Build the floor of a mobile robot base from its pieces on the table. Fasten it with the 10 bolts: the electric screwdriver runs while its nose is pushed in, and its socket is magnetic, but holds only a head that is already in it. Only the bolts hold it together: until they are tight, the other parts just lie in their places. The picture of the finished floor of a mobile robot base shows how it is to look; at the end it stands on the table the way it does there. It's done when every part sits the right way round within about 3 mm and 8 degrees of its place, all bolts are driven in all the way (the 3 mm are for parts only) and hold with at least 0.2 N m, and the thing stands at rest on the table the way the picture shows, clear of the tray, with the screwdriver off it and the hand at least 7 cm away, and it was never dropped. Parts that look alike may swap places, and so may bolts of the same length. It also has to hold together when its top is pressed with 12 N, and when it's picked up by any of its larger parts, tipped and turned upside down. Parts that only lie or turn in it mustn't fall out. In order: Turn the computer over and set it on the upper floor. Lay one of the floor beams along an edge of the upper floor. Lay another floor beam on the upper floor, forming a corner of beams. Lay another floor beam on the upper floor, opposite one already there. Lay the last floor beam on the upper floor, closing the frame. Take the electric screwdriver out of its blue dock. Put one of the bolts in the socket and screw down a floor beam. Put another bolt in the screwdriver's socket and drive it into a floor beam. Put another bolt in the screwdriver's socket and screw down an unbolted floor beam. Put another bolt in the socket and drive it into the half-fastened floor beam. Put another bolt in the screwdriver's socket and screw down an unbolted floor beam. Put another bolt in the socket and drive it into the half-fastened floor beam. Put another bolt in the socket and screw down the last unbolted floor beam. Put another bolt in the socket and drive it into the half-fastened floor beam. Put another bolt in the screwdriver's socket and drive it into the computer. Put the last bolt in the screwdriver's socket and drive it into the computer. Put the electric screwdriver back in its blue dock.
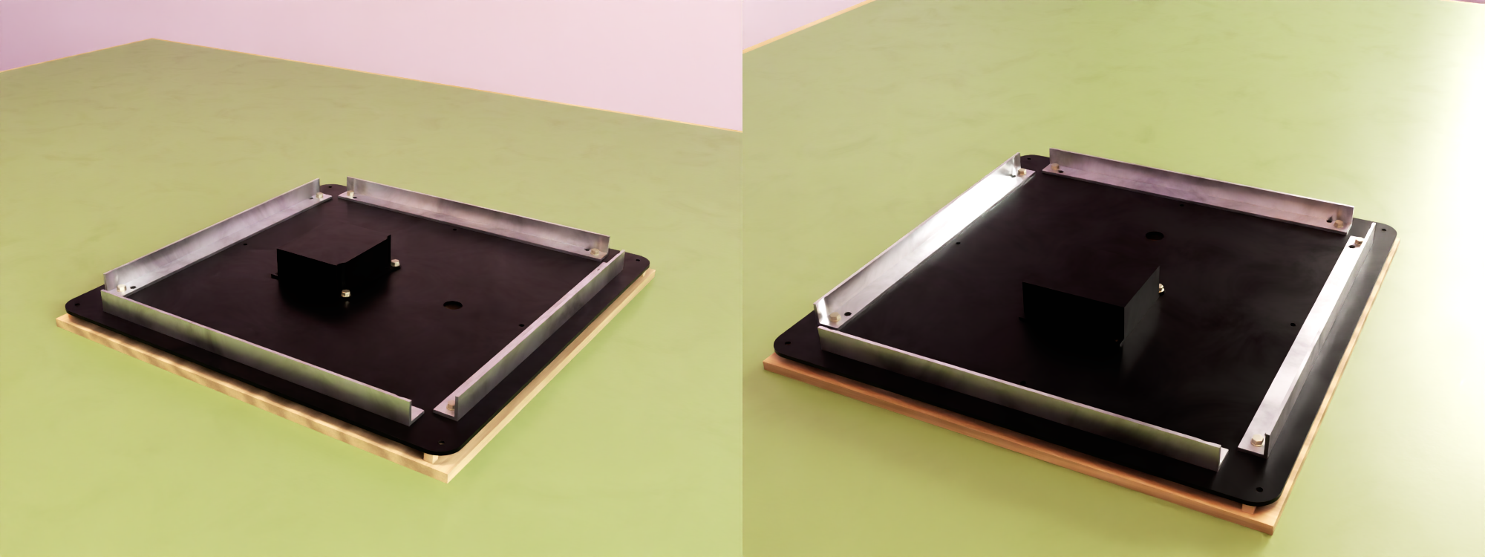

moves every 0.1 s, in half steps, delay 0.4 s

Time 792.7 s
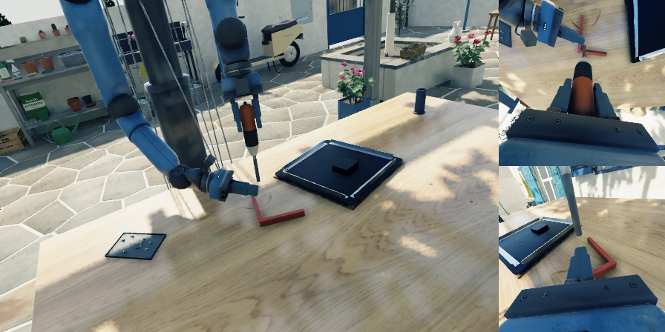C529 R483631440595525482482499402000e381571497 L486581436504595470599499512039e475566522

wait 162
R493498498498498501500
R482500496497494503500
R461502493493486509500
R442506487488476513500
R424510483486470520500
R411512477485468529500
R404514475486470537500
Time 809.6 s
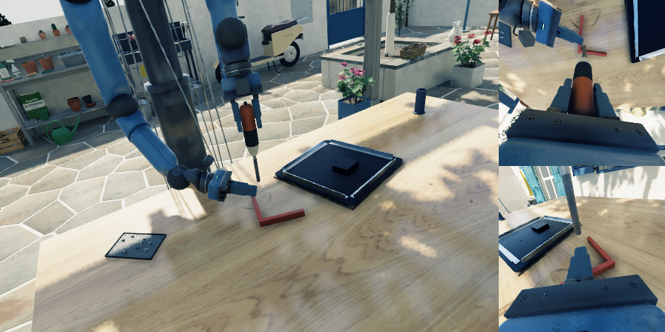C529 R480631439595526485485497401000e380571498 L486581436504595470599499512039e475566522

R403514473488472543514
R401514474490478548507
R399514473492482554500
R394514472493488558500
